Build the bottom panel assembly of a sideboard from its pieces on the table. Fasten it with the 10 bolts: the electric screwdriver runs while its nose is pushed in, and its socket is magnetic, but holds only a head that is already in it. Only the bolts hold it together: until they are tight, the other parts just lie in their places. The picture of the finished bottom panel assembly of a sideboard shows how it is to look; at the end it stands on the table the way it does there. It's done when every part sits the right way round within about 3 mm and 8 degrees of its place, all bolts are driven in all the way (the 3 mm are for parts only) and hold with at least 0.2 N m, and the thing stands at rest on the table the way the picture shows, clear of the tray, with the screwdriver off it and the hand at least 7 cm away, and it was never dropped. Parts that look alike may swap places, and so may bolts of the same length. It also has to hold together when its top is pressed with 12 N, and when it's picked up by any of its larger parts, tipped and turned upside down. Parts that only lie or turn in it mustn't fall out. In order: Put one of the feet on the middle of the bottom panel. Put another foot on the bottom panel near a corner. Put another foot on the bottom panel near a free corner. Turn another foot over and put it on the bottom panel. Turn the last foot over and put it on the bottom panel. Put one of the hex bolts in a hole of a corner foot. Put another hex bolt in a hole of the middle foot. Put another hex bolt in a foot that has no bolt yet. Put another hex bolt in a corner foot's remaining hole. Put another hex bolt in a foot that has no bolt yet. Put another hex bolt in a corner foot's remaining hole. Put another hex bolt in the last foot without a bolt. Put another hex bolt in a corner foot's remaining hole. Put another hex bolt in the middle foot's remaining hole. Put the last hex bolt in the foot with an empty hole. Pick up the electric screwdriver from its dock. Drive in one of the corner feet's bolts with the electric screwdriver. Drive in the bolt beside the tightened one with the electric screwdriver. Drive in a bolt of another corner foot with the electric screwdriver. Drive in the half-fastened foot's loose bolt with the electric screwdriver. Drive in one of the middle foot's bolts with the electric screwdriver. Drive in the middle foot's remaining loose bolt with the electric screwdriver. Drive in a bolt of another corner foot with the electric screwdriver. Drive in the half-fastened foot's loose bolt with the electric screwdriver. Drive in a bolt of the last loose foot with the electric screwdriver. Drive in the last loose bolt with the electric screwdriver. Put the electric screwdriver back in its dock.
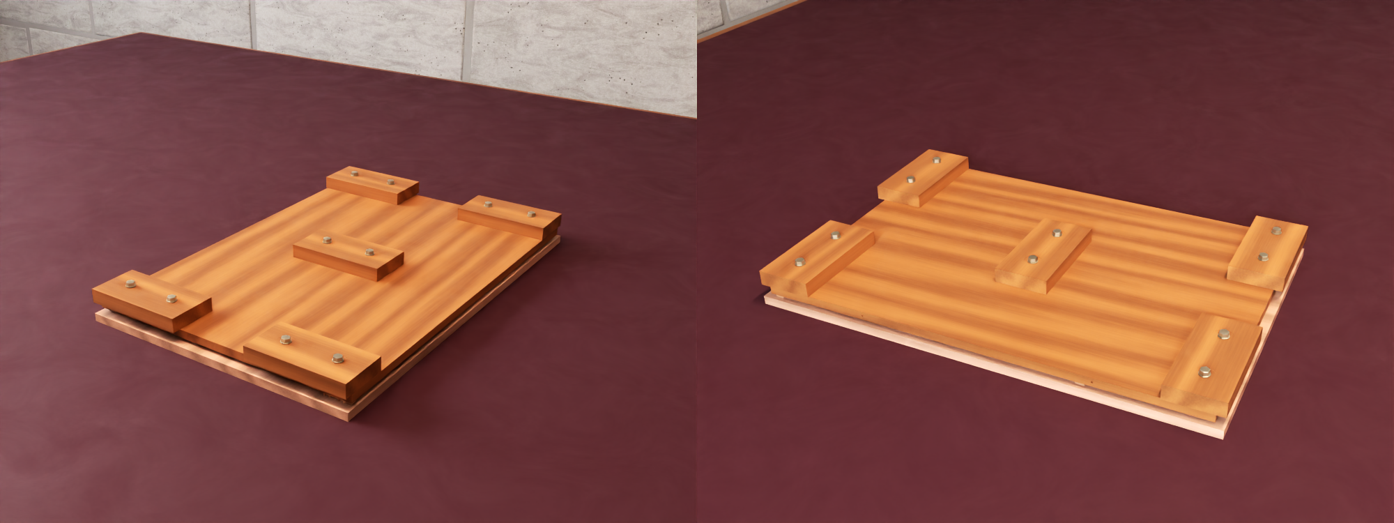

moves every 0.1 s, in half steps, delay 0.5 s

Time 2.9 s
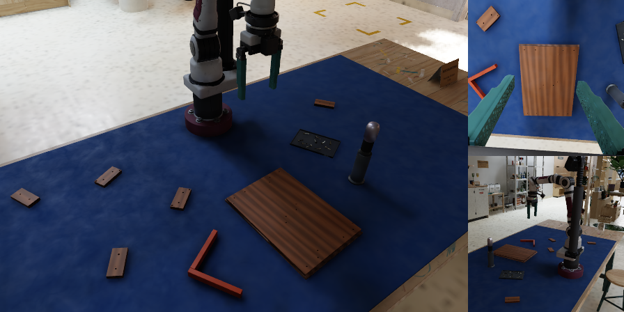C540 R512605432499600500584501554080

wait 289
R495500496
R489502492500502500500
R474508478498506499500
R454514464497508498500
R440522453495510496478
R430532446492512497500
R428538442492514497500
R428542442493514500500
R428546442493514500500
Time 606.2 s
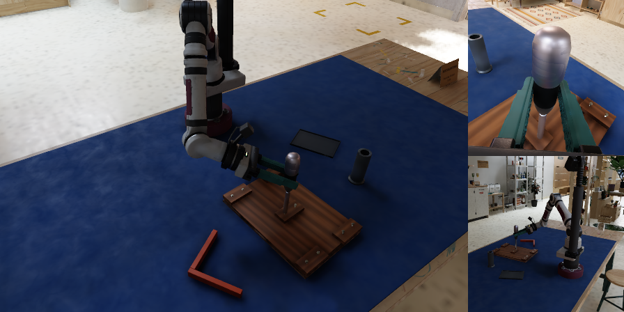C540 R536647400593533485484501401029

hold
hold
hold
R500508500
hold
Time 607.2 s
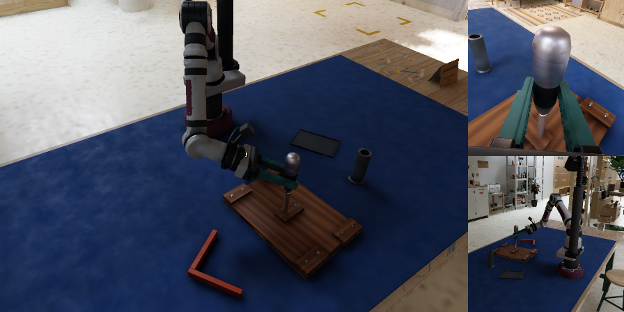C540 R535648400593533485484501401029

hold
hold
hold
R500508500
hold
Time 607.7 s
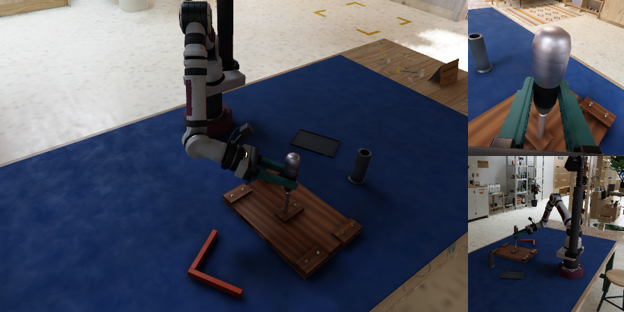C540 R535648400593533485484501401029

hold
hold
hold
hold
R502506501
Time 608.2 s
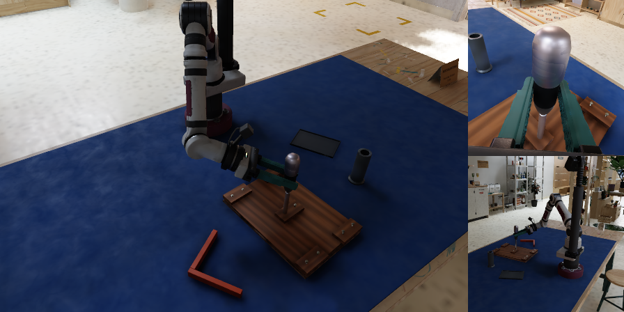C540 R535648400593533485484501401029

hold
hold
hold
hold
hold
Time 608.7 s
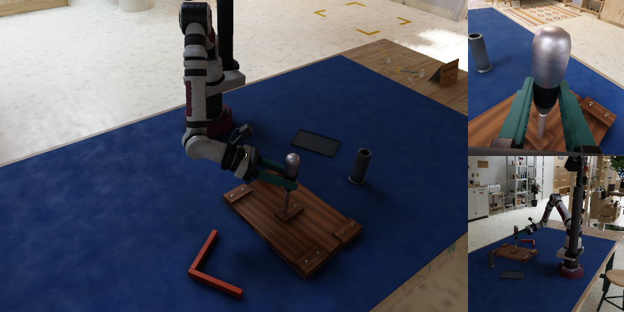C540 R535648400593533485484501401029

R502508501
hold
hold
hold
hold
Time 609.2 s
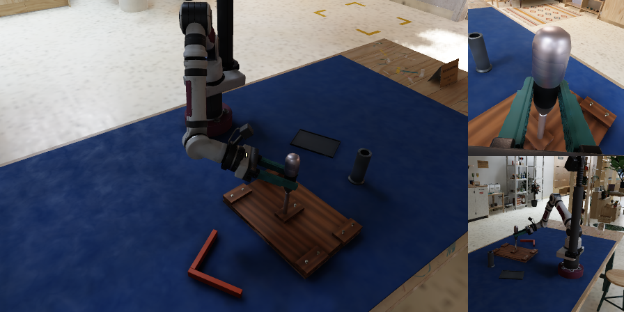C540 R535648400593533485484501401029

hold
R500506500
hold
hold
hold
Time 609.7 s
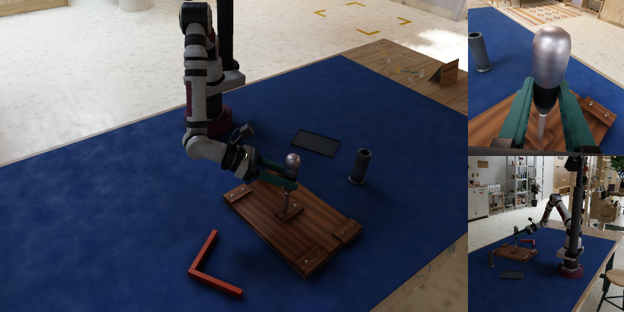C540 R536648400593533485484501401029

R502508501
hold
hold
hold
hold
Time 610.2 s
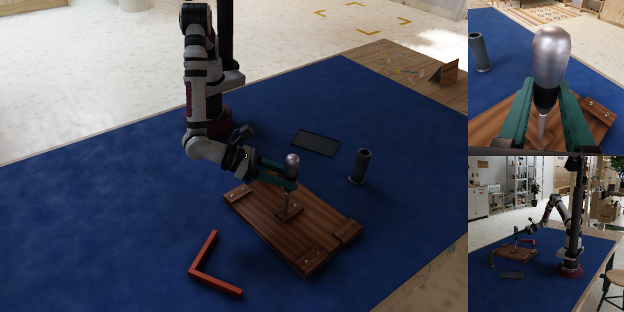C540 R535648400593533485484501401029

hold
hold
R500506500499500502500
hold
hold
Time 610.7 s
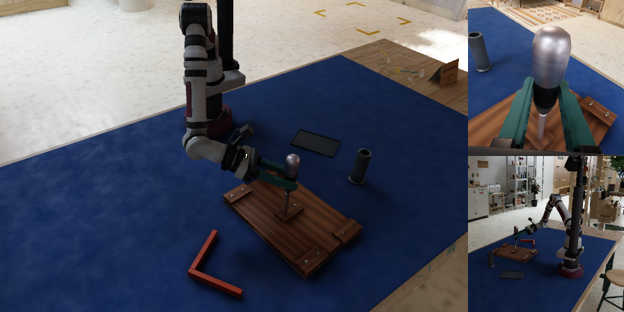C540 R535649400593533485484501401029

hold
hold
hold
hold
hold
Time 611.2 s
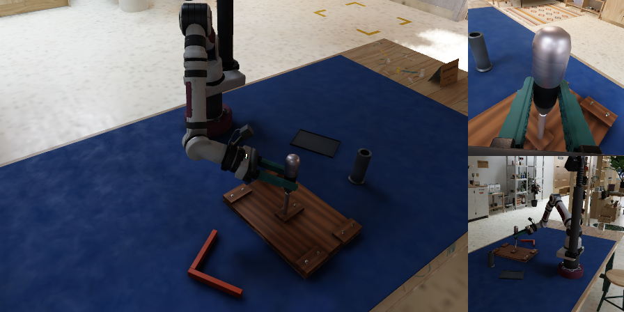C540 R536649400593533486485501401029

hold
hold
R501506498502500501500
R499504494506500499500
R498502486514500498500
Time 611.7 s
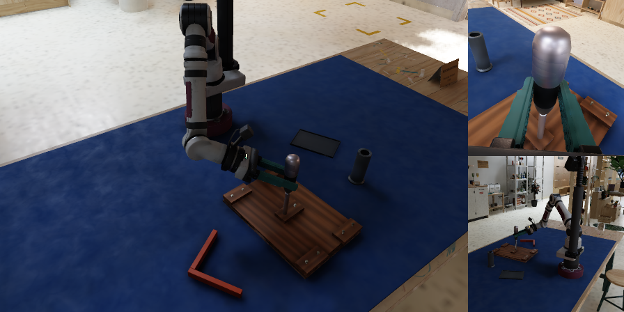C540 R536649400593533486485501401029

R496500475522500497500
R495502466531500495500
R494506461534502495500
R496510462534504495500
R496510462532504494500
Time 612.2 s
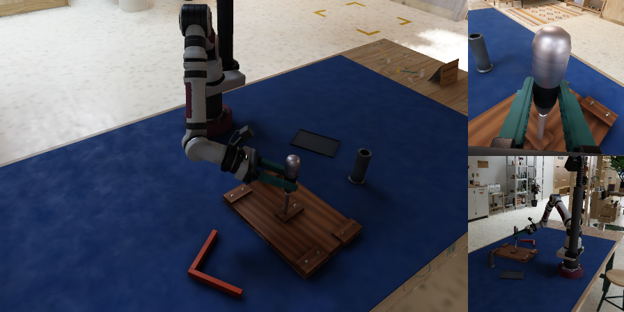C540 R535648399593533487485504401029

R495506469526504495500
R497494478518504496500
R502478491
R504464505497500500500
R509454522486500502500
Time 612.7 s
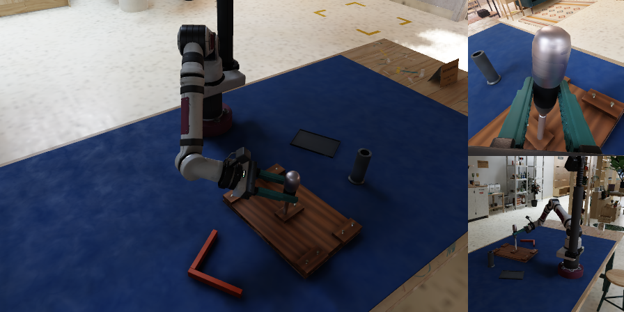C540 R534649390595532498487533407029

R517450537475500504500
R523454549469498505500
R525464553466498505500
R527480555466498505500
R525498553466498505500
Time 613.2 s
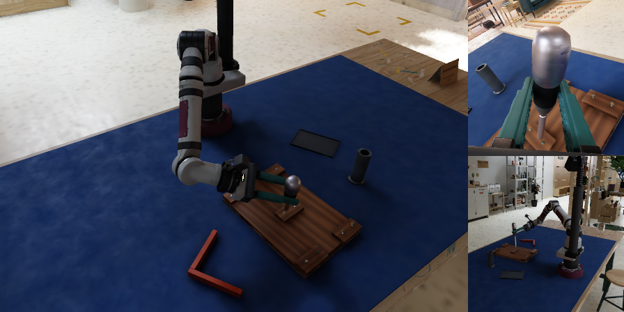C540 R534645388595531499486541410029

R522508544472496504500
R515512531480496503500
R507510518489498502500
R502504507
hold
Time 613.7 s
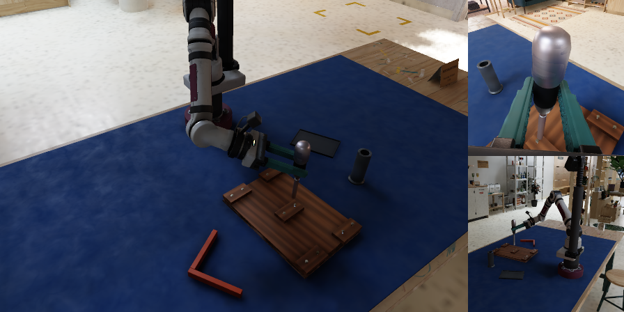C540 R540636400594533489483513402029

hold
hold
hold
hold
hold
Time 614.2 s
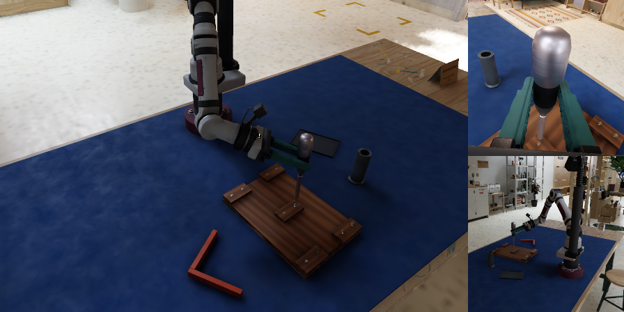C540 R543638406593534486485500401029

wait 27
R500504500
R500514497503500500500
R500524497
R498530499
R500526500
R500516500
R500508500
R500506500
R500506500
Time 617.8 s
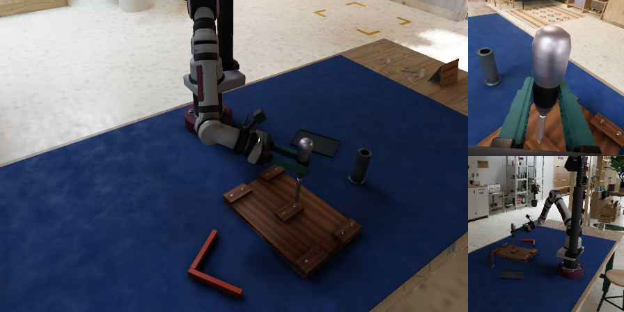C540 R543642406593533486485502401029

R500508500
R500510500
R500512500
hold
R500510503
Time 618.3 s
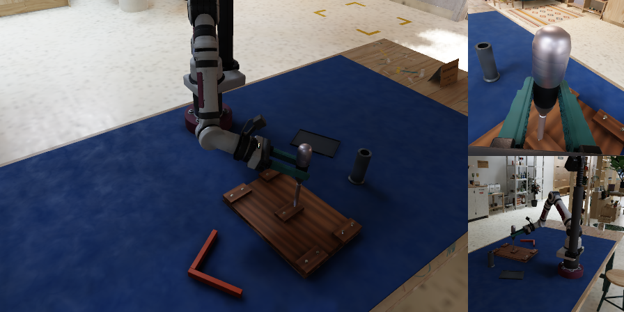C540 R543645406593533486485502401029

hold
hold
hold
hold
hold
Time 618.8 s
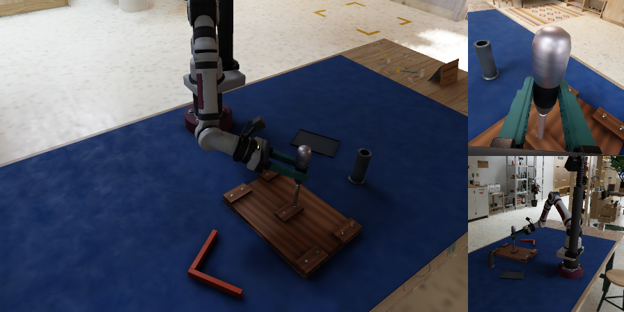C540 R542646405593534486485502401029

hold
R502512501
hold
hold
hold
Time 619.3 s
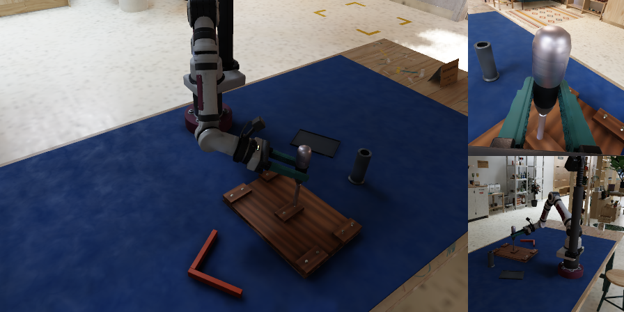C540 R543646405593533486485502401029

hold
hold
hold
hold
hold
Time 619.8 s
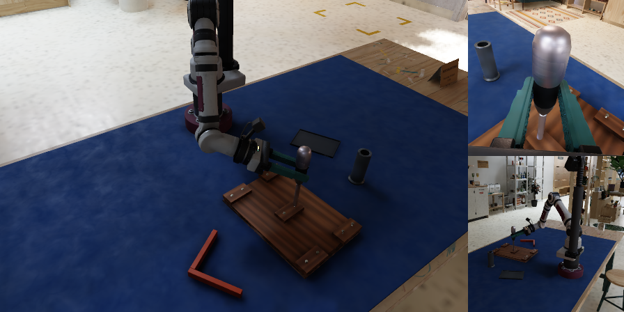C540 R543647406594532486485503401029

R499508502
hold
hold
hold
hold
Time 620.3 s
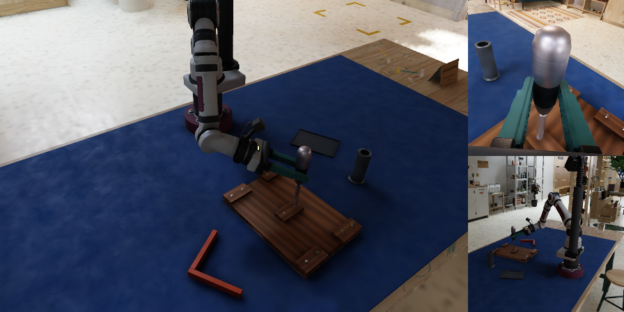C540 R543647406594532486485503401029

hold
R499508502
hold
hold
hold
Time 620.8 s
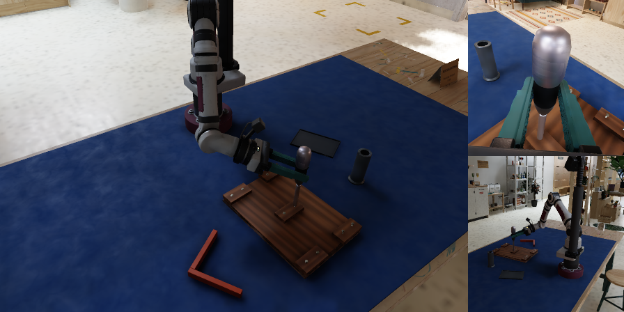C540 R543647406594532486485502401029

R500508500
hold
hold
hold
hold
